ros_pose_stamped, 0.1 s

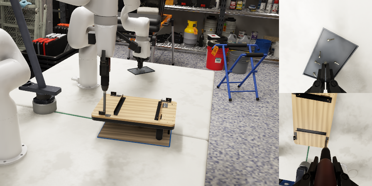R 327 -117 280, -1 1 -100, 25 -97 -2, 34. L 259 658 45, -1 -3 -100, 96 -26 0, 2. Camera 670 -1010 610, -22 89 -40, 96 26 5
right_pose: {position: {x: 0.3266, y: -0.1166, z: 0.2805}, orientation: {x: -0.992, y: -0.128, z: 0.005, w: 0.007}}
right_gripper: {position: 0.0341}
left_pose: {position: {x: 0.2591, y: 0.6580, z: 0.0450}, orientation: {x: 0.795, y: 0.606, z: -0.012, w: 0.011}}
left_gripper: {position: 0.0019}

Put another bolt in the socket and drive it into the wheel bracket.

right_pose: {position: {x: 0.3254, y: -0.1172, z: 0.2755}, orientation: {x: -0.992, y: -0.128, z: 0.005, w: 0.006}}
right_gripper: {position: 0.0000}
left_pose: {position: {x: 0.2596, y: 0.6578, z: 0.0486}, orientation: {x: 0.795, y: 0.607, z: -0.012, w: 0.011}}
left_gripper: {position: 0.0000}
